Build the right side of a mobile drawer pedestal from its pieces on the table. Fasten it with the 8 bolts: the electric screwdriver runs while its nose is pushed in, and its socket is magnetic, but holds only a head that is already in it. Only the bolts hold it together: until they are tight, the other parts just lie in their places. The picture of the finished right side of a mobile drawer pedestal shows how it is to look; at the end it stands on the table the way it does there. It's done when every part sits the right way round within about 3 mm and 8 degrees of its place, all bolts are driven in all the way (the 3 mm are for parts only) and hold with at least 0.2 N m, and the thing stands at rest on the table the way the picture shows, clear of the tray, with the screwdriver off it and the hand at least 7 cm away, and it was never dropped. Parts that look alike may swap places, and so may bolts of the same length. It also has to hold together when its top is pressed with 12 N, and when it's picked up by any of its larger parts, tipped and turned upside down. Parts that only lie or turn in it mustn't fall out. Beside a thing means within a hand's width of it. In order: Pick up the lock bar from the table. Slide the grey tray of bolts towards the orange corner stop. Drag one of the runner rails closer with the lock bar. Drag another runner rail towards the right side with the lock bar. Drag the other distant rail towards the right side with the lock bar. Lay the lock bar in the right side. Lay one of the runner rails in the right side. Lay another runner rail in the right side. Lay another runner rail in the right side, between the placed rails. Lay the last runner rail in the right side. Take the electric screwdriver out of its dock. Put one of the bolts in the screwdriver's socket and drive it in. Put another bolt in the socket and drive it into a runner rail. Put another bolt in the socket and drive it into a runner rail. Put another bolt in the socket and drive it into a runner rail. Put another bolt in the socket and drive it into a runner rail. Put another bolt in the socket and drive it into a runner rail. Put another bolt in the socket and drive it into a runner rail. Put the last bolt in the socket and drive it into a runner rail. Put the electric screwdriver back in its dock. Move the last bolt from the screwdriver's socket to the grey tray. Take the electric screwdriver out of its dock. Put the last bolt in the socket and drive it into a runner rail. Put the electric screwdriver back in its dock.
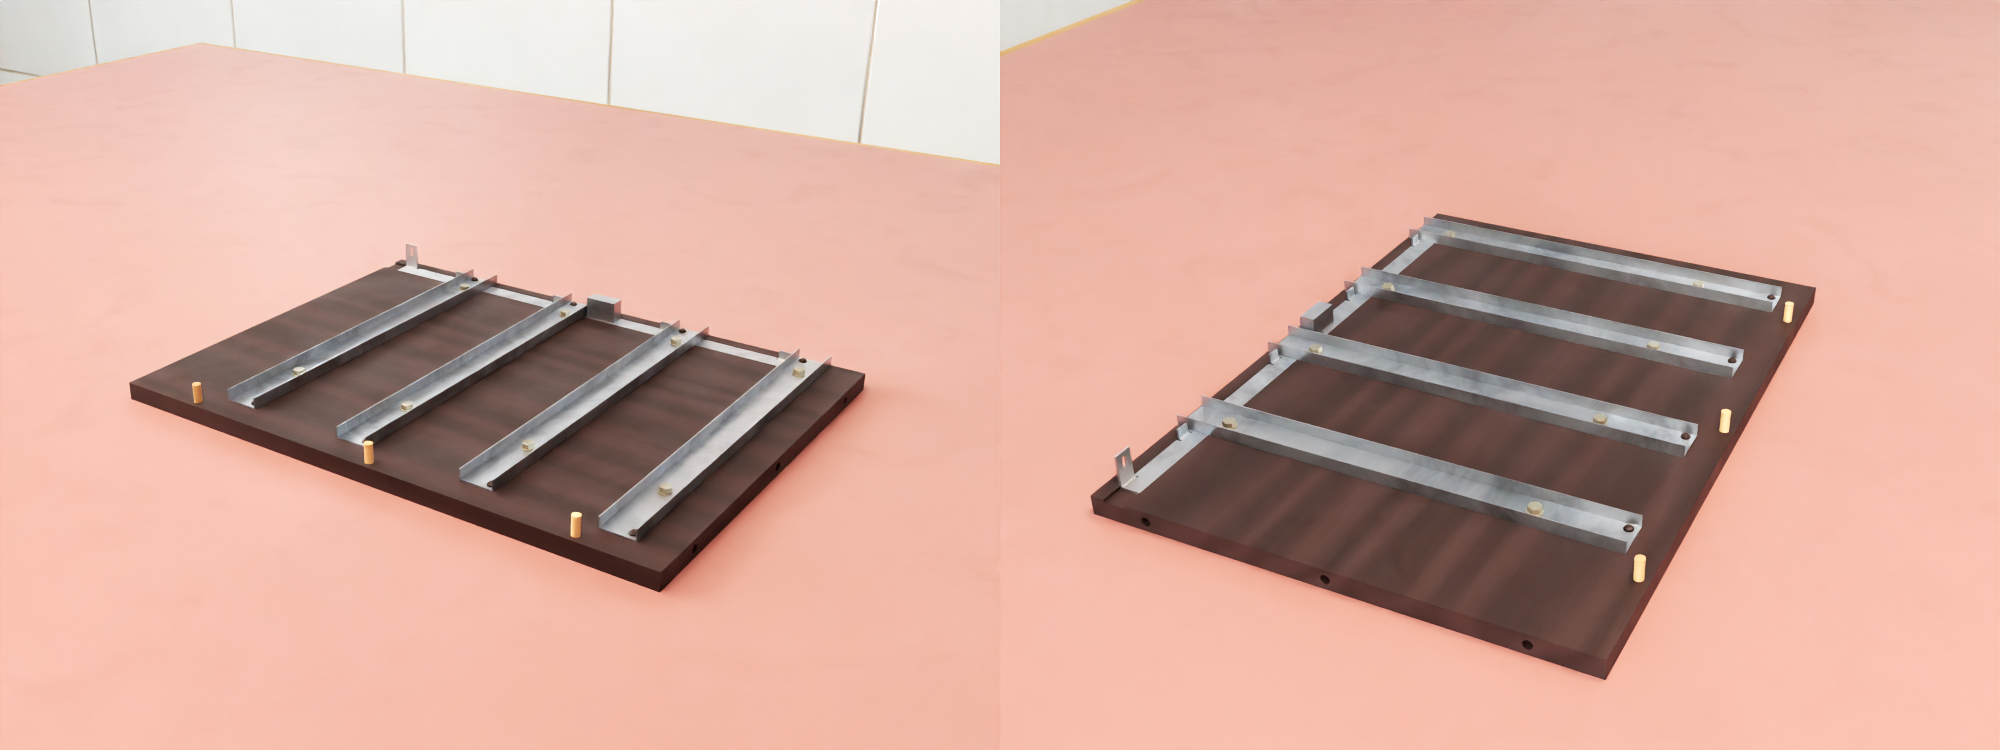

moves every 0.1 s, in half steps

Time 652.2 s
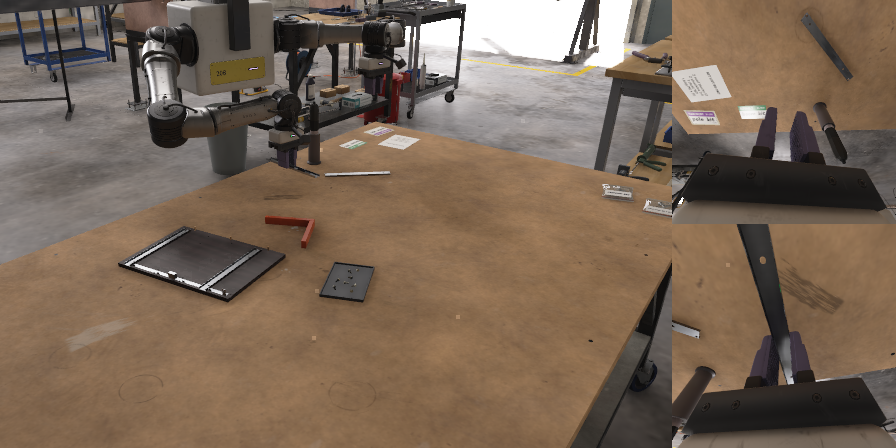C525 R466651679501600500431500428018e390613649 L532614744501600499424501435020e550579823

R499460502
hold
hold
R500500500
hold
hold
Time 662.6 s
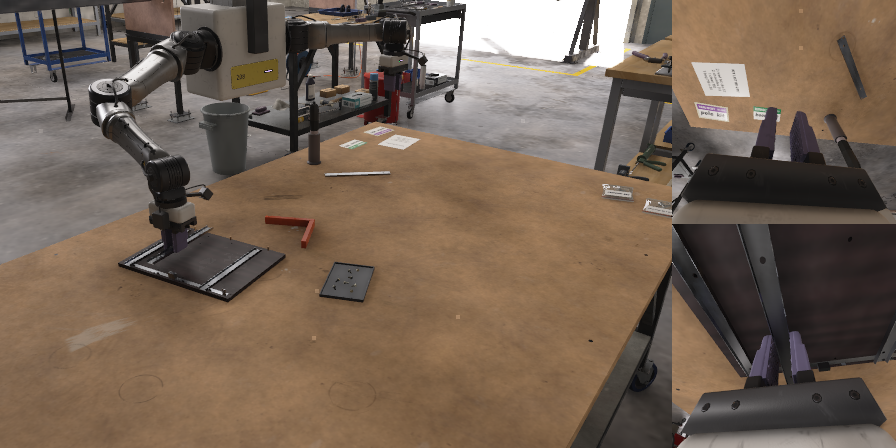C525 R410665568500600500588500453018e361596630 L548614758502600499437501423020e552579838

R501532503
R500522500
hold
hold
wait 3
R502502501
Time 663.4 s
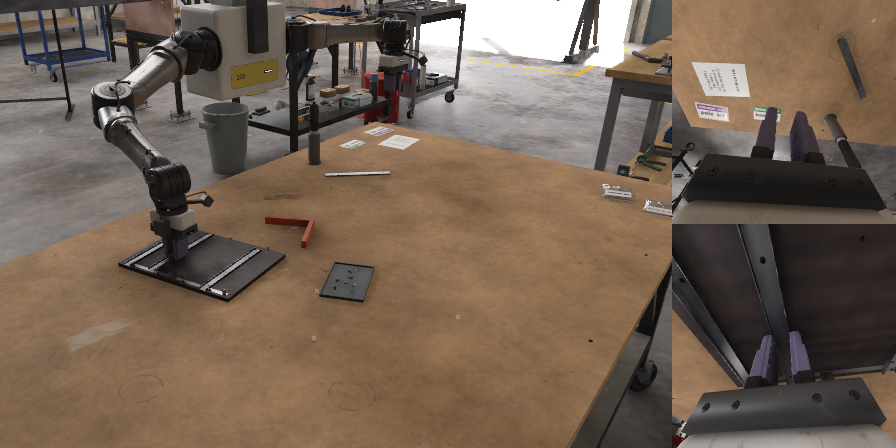C525 R410669569500600500588500453018e362598630 L548614758502600499437501423020e552579838

R502504501
R500506500
R500506500
R500506500
R500506500
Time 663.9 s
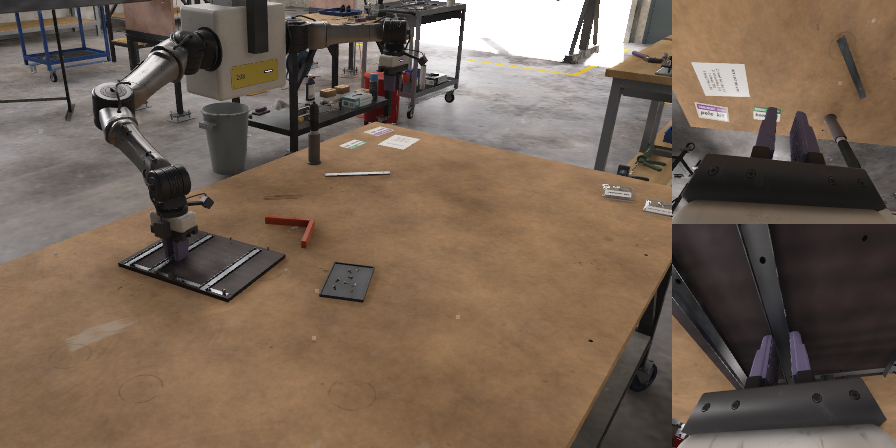C525 R410670568501600500588500453018e362599630 L548614758502600499437501423020e552579838

R500508500
R502510501
R500500500500500500500
R502500501
hold
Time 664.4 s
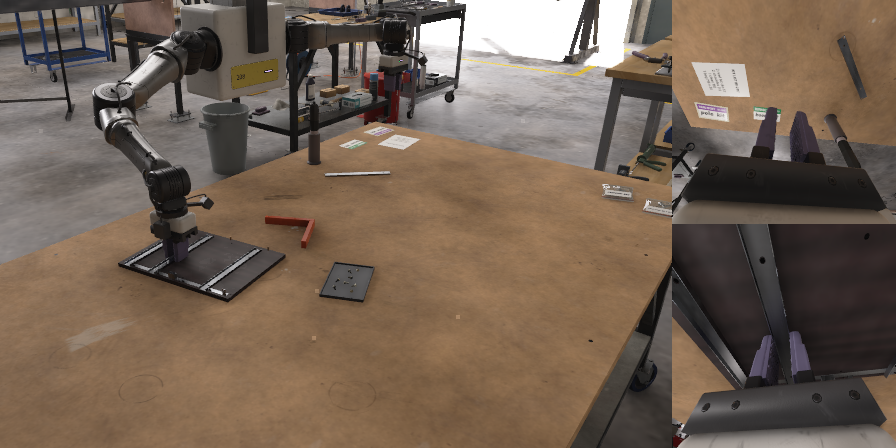C525 R410670568500600500588500453018e362599630 L548614758502600499437501423020e552579838

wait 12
R502500501500500500515
hold
hold
hold
hold
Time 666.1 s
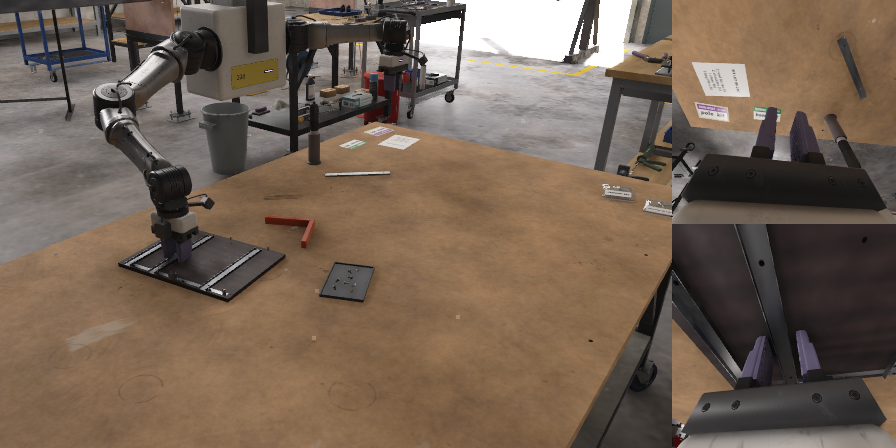C525 R410670569500600500588500453031e363599630 L548614758502600499437501423020e552579838

hold
hold
hold
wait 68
R499492502 L495500496500498500524
R499476502 L483498485500492500500
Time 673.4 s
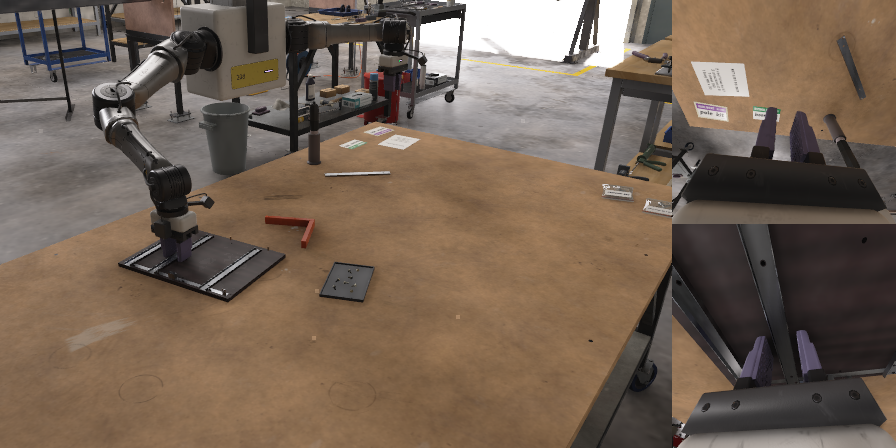C525 R410669569500600500588500453033e362599630 L547614757502600499438501422020e552579838

R500452500 L466498468500482500500
R502426501500502500500 L447500450500472500500
R511414514500512500500 L431502436500464500500
R526422539500528500500 L426502429500460500500
R538440563500542500500 L425500426500460500500
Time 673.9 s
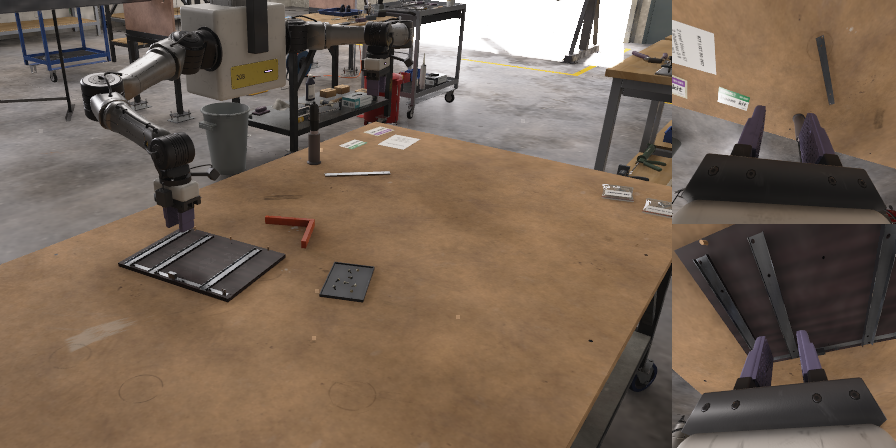C525 R413651574500600499581499442033e357593631 L532614743502600500462501407044e556579822

R544450579500550500500 L427500427500460500500e508490397
R546454584502554501500e480482506 L429500426499460502500
R546456584502556501500 L429500426499458502500e494488397
R547462583502554501500 L426502429499460502500
R549456583501554498500 L427496431498460499500
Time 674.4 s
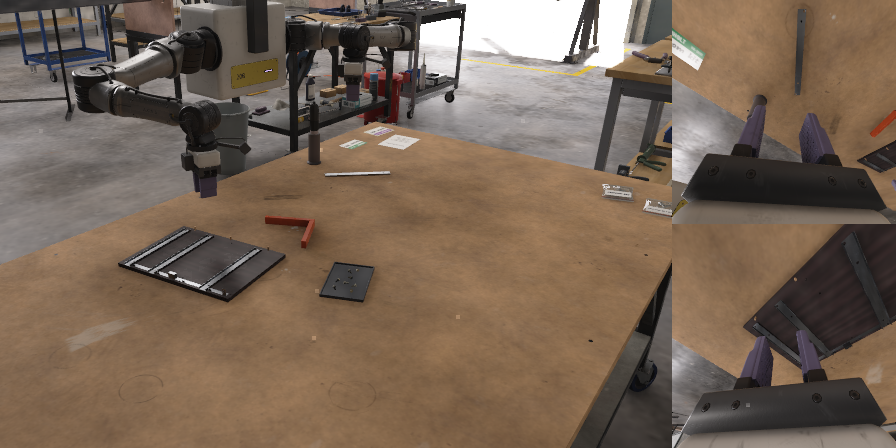C525 R425639595500600499545499411033e352588632 L512614724501600500498500400044e556576794

R550462584503556499500 L435520437500464500500
R549458583502556501500 L453550455500474500500
R551458582502554501500 L473580474499484502500
R553458583500554500500 L489596490
R553458583500556500500 L499600497
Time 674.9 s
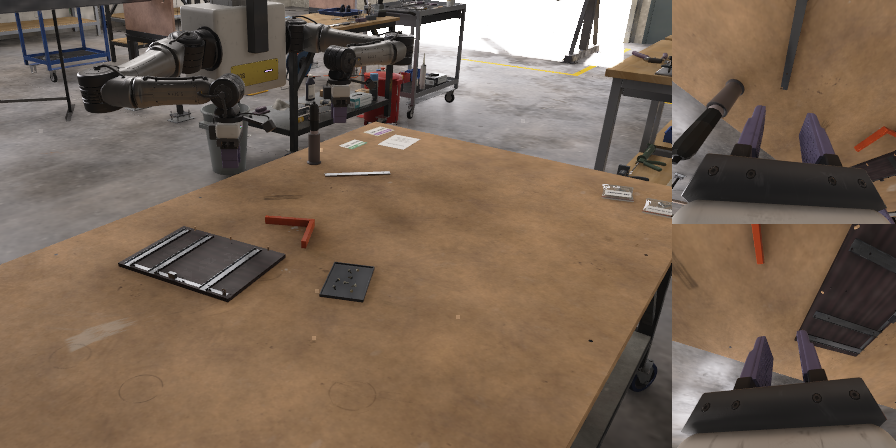C525 R438628616500600499497499400033e356587630 L503631715501600501515500401044e552585780

R551456582501556498500 L500602500e496554503
R550456584503554499500e549498486 L500588500
R549458586502554501500 L500562500
R550460580500554500500 L500532500
R545468573502550501500 L500516500
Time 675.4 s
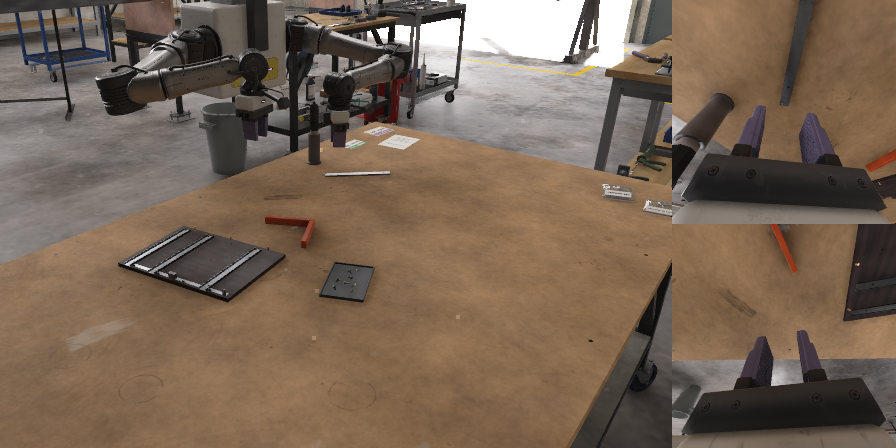C525 R450618638500600499451499413033e369588627 L503648715501600500515500401044e551594780

R534472559502540501500 L500502500
R525480541500526500500
R515488525501514498500
L500500500
R501498503500502500500
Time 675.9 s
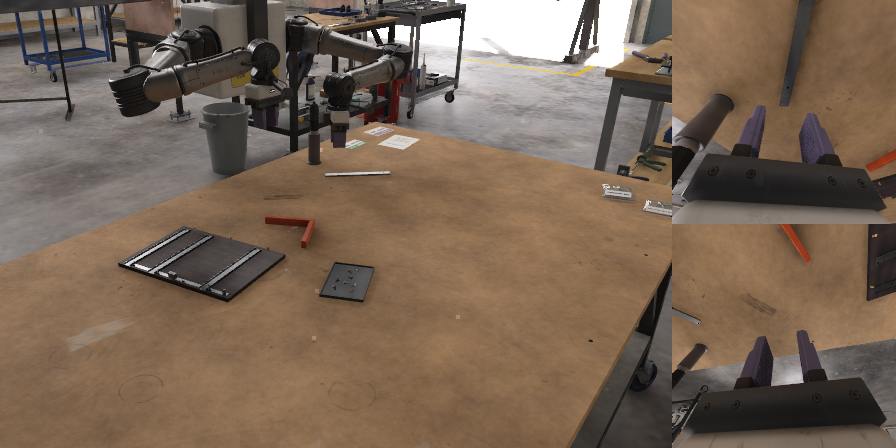C525 R455614645501600499436500423033e378588625 L503648715501600500514500401044e551595780

hold
R500500500
hold
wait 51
L501506498500500500492
L503522499
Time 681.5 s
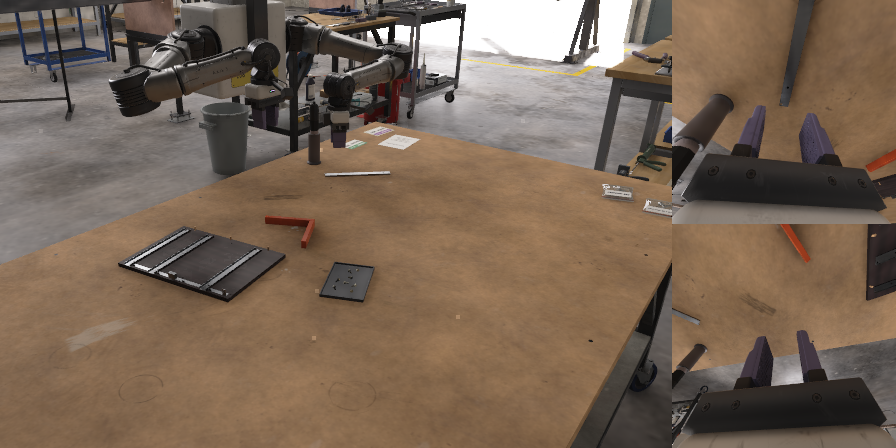C525 R455614645500600499436500423033e378587625 L504648715501600500515500401044e551595780

L506542496
L508566493
L509576491
L506570496
L504554500499500497500
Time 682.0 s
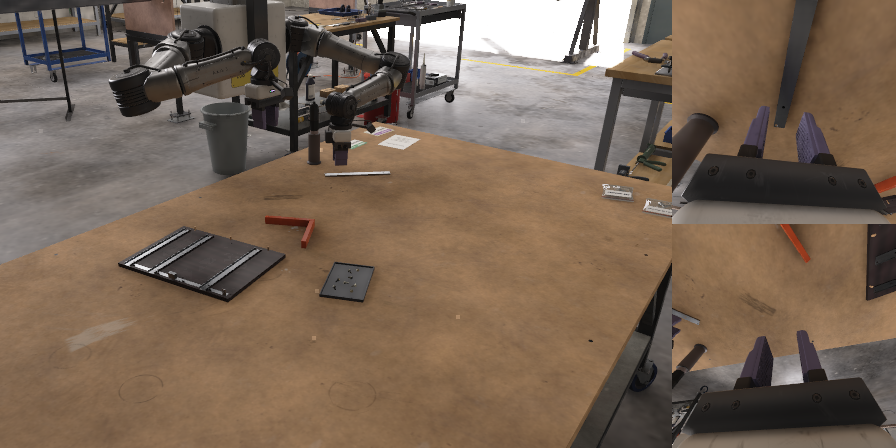C525 R455614645500600499436499423033e378587625 L505664714501600500514500401036e549604780

L504542500e495516497
L503532499
L501526498
L500522500
hold
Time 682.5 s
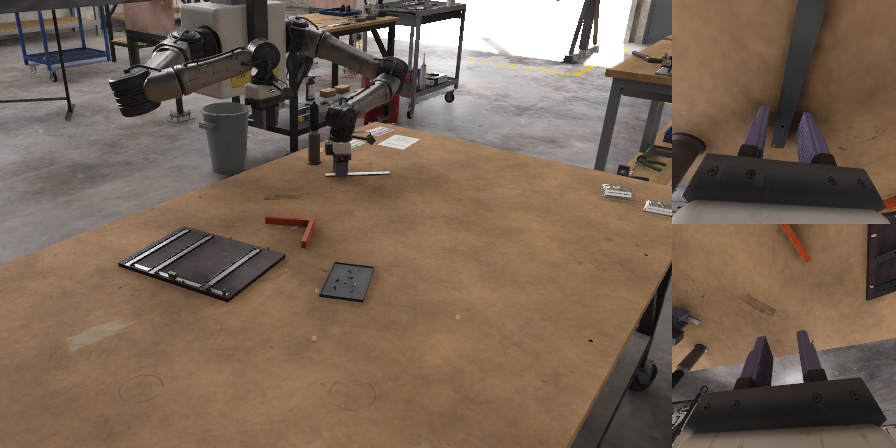C525 R455614645500600499436500423033e378588625 L506672714502600500514500401036e548608780

L500504500
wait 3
L500500500500500500474
L500498500
hold
hold
